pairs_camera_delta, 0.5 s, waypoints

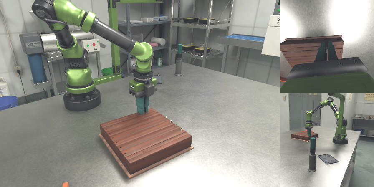R 9 60 764, -2 89 45, 79 -26 56, 11. Camera 432, -2 -91 -41

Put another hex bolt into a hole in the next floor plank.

position x=+5 y=-3 z=-8 rotation rx=+27.0 ry=-7.6 rz=+19.0
